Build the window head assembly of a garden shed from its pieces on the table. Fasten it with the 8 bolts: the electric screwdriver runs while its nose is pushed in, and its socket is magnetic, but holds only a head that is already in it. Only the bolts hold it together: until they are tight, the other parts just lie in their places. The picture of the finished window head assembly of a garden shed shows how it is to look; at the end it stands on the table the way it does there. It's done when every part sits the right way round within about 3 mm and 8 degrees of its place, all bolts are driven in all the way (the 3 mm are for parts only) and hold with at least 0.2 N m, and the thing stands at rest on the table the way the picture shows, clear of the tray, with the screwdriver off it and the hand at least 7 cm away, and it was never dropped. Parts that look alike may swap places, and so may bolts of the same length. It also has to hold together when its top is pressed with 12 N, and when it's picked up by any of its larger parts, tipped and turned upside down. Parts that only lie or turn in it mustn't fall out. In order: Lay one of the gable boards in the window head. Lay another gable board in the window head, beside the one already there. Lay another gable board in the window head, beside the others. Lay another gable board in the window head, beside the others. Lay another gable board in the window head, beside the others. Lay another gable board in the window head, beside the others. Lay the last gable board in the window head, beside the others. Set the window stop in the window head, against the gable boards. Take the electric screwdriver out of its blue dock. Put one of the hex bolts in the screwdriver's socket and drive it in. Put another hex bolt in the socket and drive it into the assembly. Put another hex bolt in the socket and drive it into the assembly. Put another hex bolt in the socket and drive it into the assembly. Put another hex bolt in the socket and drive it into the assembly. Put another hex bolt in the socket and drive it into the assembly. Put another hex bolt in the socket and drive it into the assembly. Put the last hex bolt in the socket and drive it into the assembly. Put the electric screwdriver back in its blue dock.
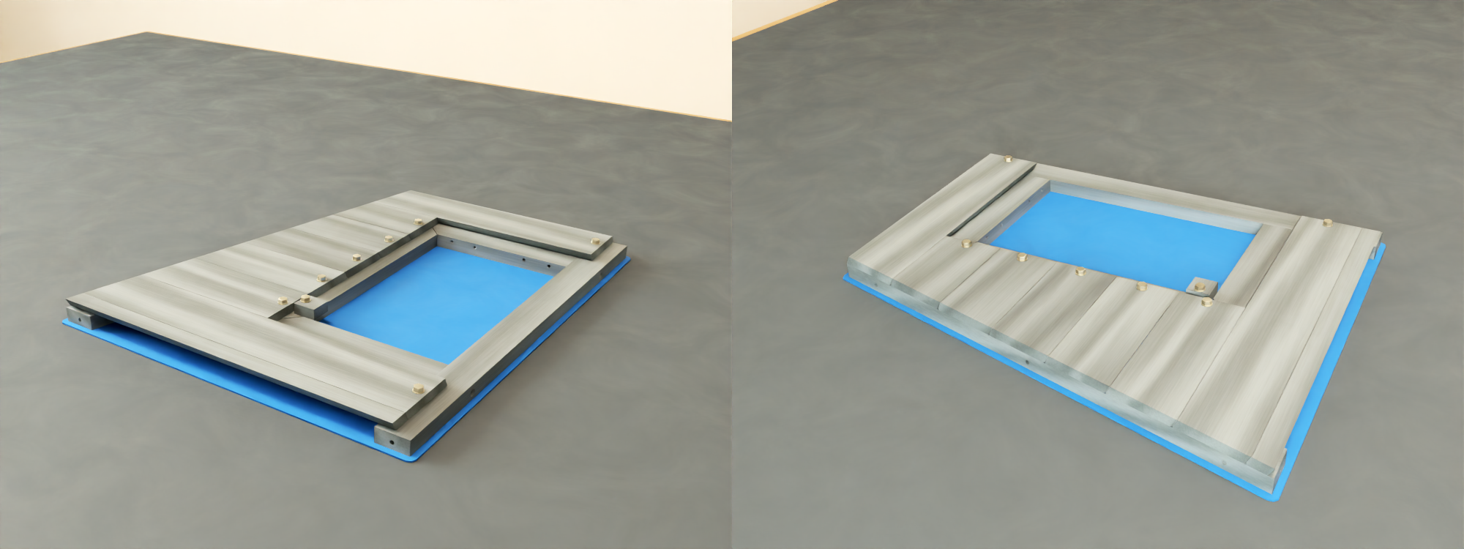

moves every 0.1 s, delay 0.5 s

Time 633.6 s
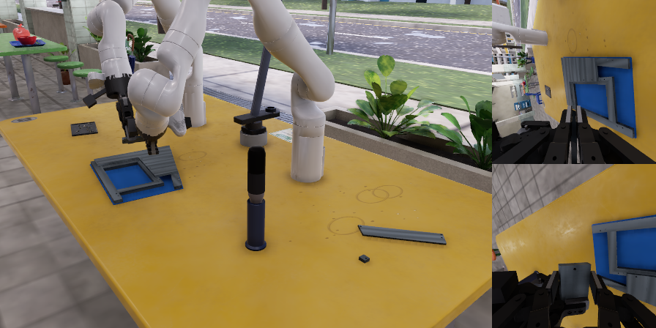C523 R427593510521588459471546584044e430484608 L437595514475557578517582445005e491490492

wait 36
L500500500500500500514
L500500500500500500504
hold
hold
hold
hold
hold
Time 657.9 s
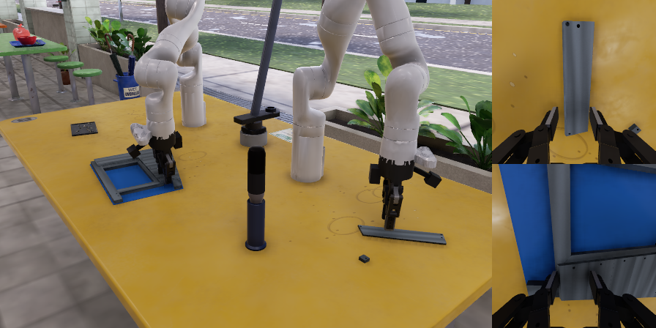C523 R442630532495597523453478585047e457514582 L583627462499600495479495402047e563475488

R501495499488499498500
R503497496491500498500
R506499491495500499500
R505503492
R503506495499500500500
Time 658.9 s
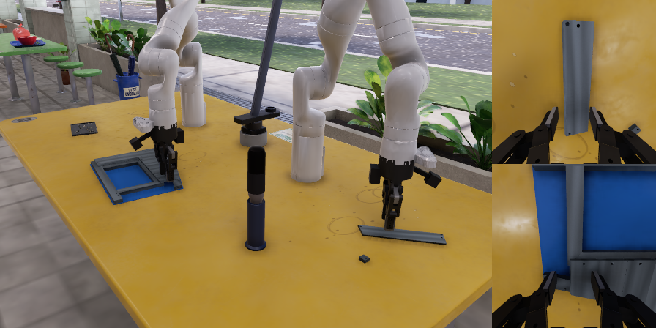C523 R444629529499600500451499587052e457500590 L583627462499600495479495402047e563475488

R499484501
R499486501
R500490501
R500493500
hold
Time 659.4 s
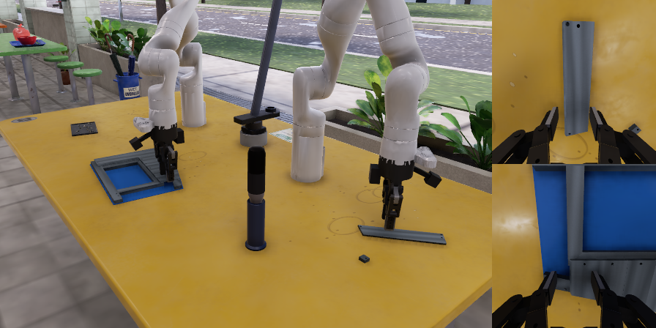C523 R444626529499600500451500587052e457499591 L583627462499600495479495402047e563475488

hold
hold
hold
hold
hold
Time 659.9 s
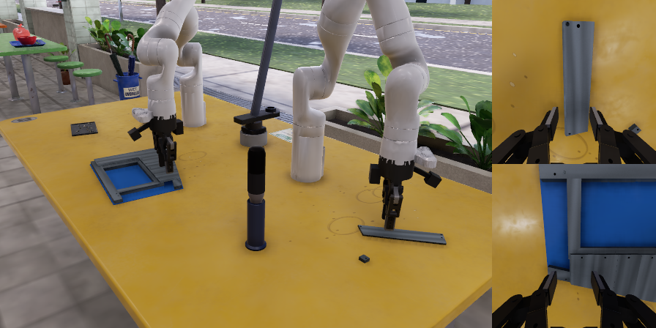C523 R444621530499600499451500587051e456496593 L583627462499600495479495402047e563475488

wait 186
L500503500
L500507500500501500500
L500509501
L500507500
L500504499
L500503500
L500502500
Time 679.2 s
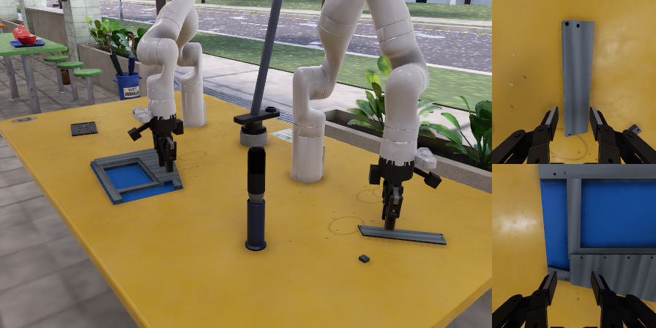C523 R444622530499600500451500587051e456496593 L583628462499600496479495402047e564476487

L500502500
L501502499
L500503499
L500503499
L499503499
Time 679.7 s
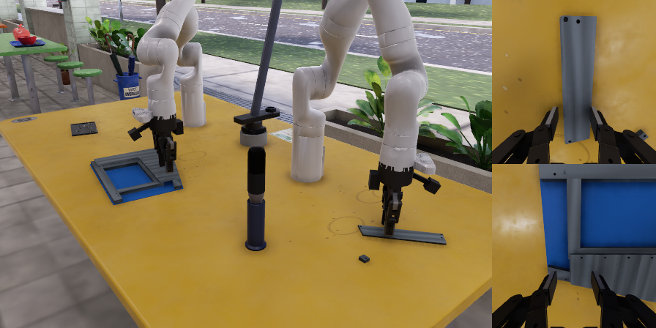C523 R444622530499600500451500587051e456496593 L583631462499600496478496402047e565477485

L500503499
L500503499
hold
L500502501
hold
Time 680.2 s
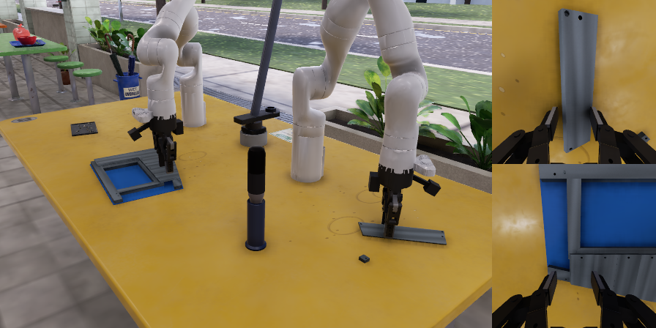C523 R444622530499600500451500587051e456496593 L584632462499600495478495402048e566478485

hold
hold
hold
hold
hold
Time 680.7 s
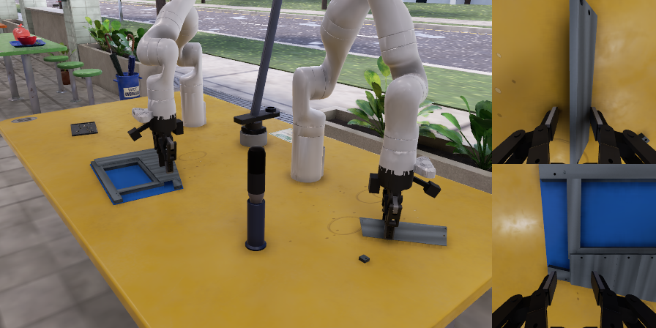C523 R444622530499600500451500587051e456496593 L584632461499600495478495402047e566478484

hold
hold
hold
hold
hold
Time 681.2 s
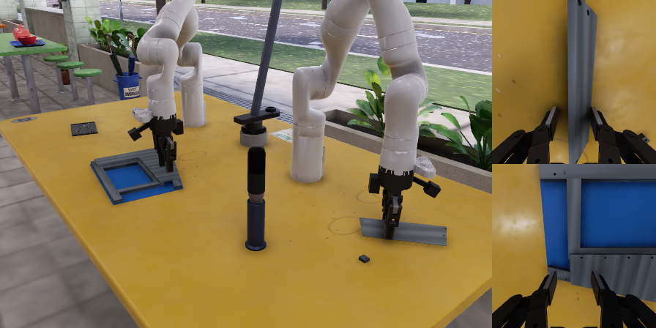C523 R444622530499600500451500587051e456496593 L584632461499600495478495402047e566478484

hold
hold
hold
hold
hold
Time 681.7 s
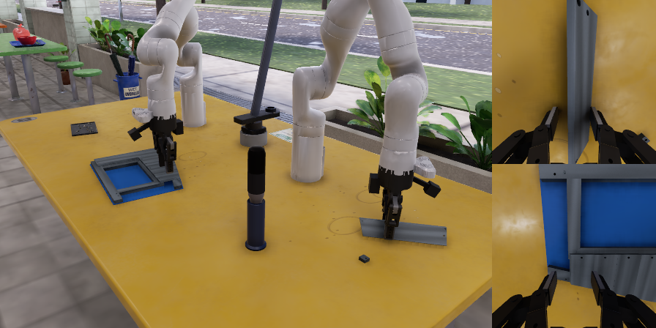C523 R444622530499600500451500587051e456496593 L584632461499600495478495402047e566478484

hold
hold
hold
hold
hold
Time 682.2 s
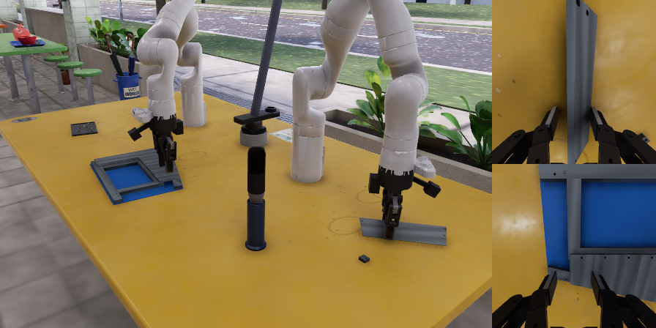C523 R444622530499600500451500587051e456496593 L584632461499600495478495402047e566478484

hold
hold
hold
hold
hold
hold
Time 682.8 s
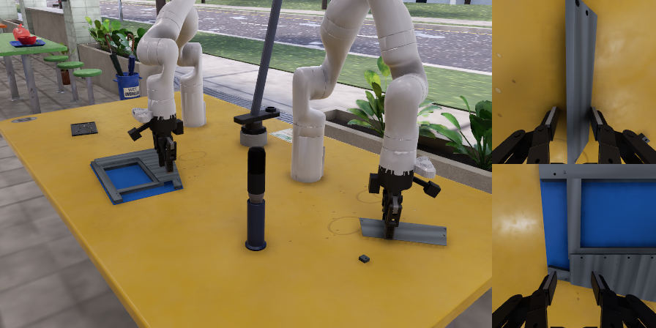C523 R444622530499600500451500587051e456496593 L584632461499600495478495402047e566478484

hold
L500501501500500500490
hold
hold
hold
hold
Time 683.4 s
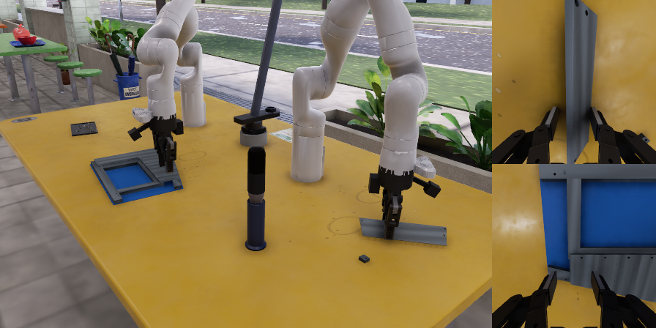C523 R444622530499600500451500587051e456496593 L584632461499600495478495402047e566478484

hold
L499502499500501500500
L498503498503501499500
L498503497505500499500
hold
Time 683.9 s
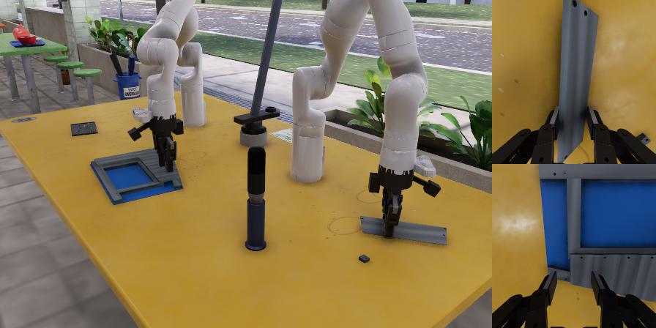C523 R444622530499600500451500587051e456496593 L584632462499600496479496402038e566478484

hold
L500502500500500500490
L500502500500500500490
L500502500500500500490
L500502501500500500490
L500503502500500500472
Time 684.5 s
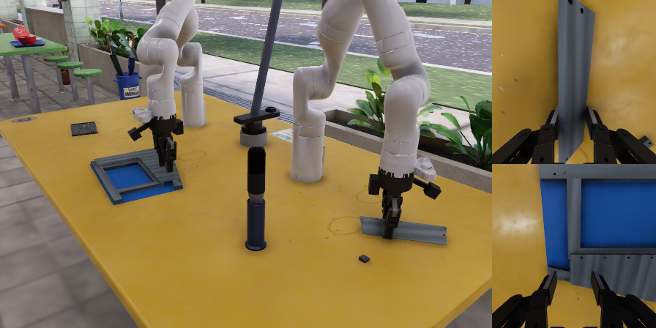C523 R444622530499600500451500587051e456496593 L583632461500600501478501402037e561480481

hold
hold
hold
L499503500
hold
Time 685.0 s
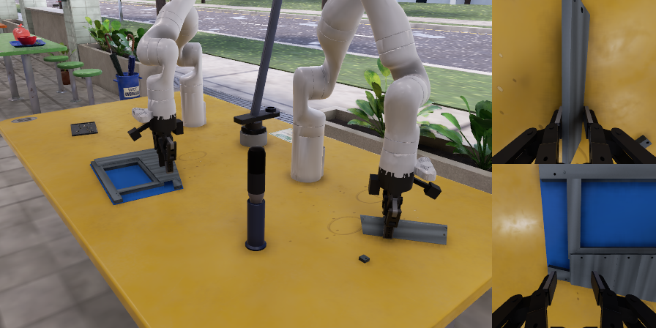C523 R444622530499600500451500587051e456496593 L583632461500600500478500402021e561479481

hold
hold
hold
hold
hold
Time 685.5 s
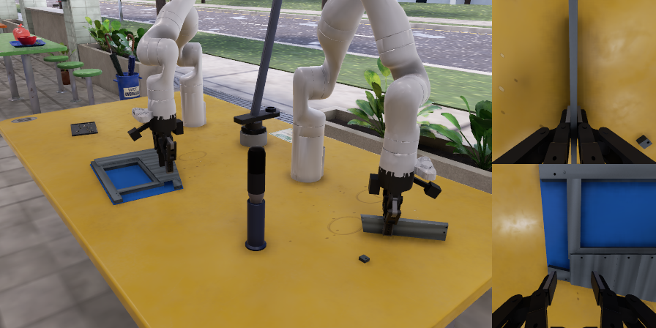C523 R444622530499600500451500587051e456496593 L583632461500600500478500402005e561479481

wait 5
R500500500500500500503
R500494500 L499497500
R499487500500499499500 L498489501
R496476496497497496500 L494478502501499500500
R492470494494494493500 L487471503502497502500e481483523
R488469491490491489500e458477521 L477475506503495503500
R487472490487489487500e442480523 L469484509504493504500
R484475490486489486500e433485525 L463491510504492505500
R486473488484488486500e431491526 L464492510504492505500
R484474489484489486500e431498526 L463493510505492506500
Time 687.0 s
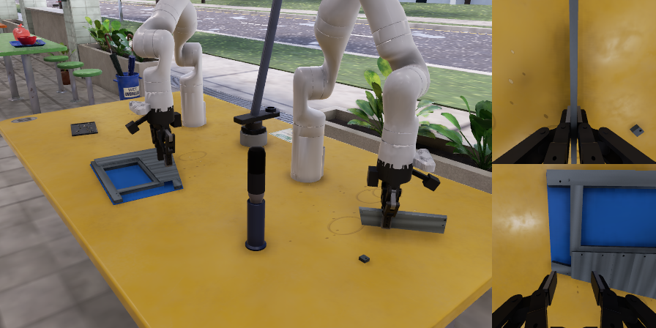C523 R443613529504600495447506585053e451491598 L580624462499600501480501402005e556475487

R484474489484489487500e432505527 L461493511505491506500
R485476490484490488500e434511526 L457493512505490506500
R487478491484491489500 L453493513506490506500
R489481492486493490500 L451492513506490506500
R492486494489495492500 L451491513507490507500
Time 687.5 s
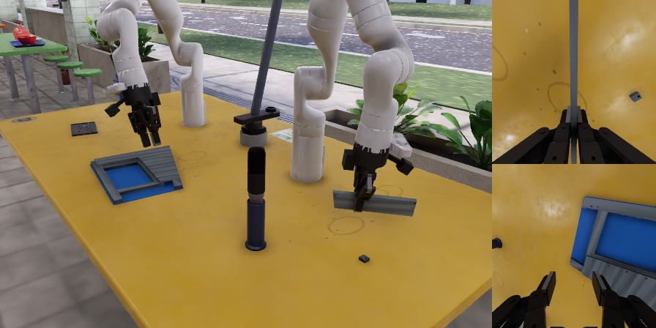C523 R435599523530592474436540566055e419485611 L562618467490599508494507400005e547471493

R495492496493497495500 L451492513507489507500
R496495497496498497500 L450492513508489506500
R499498499498499498500 L450492514508490506500
R499500500 L450492514508490506500
L450492514508490506500
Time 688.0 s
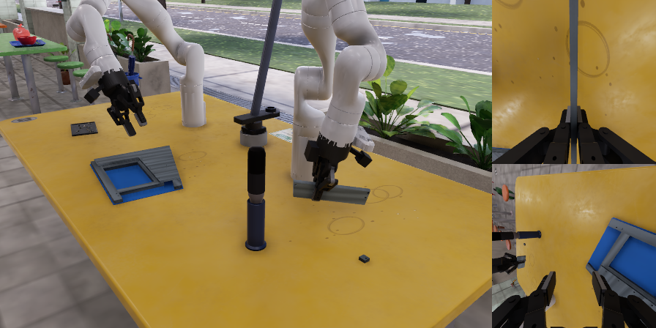C523 R429588519549577458436564543054e394490622 L537614474478596515511518402005e540469498

L450491513509490506500
L451491513509490506500
L451491513509490505500
L451492514509490505500
L450492513510491505500
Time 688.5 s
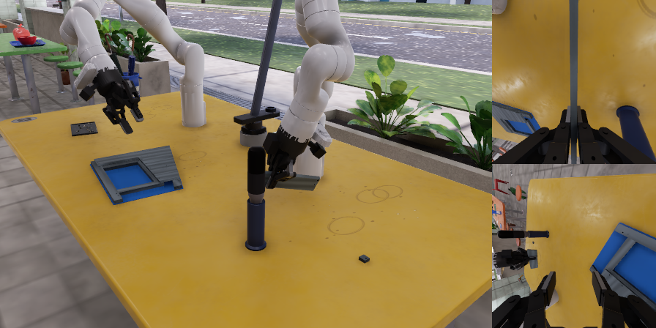C523 R427586518551573456438567539055e391491623 L511610481465591524527534410005e533469500

L451492513510491505500e490504495
L451492513510491504500
L451491514510491504500
L451491513510491505500
L451491513511491505500
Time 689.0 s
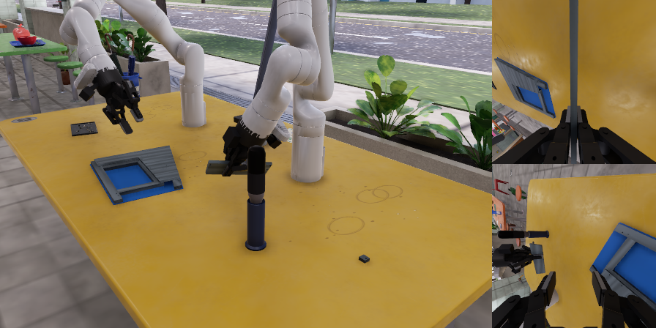C523 R427586518551573456438567540054e391491623 L484605489452582531539552424005e526470500

L451491513511492504500
L451491513511492504500
L452492512511492504500
L457493510510493503500
L462494509509495503500
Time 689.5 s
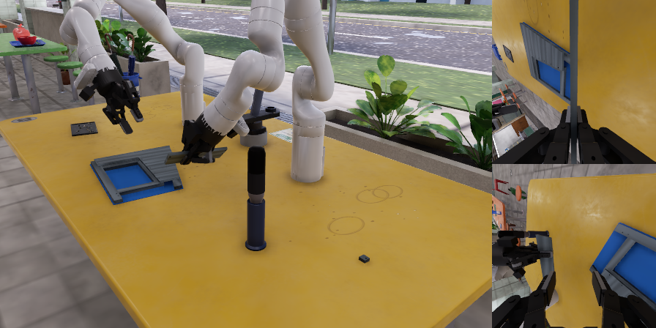C523 R427586518551573456438567540055e391491623 L458601497442572538546568443005e518473499

L470495507507496502500
L478497506505497502500
L486497503503497502500
L492499502
hold
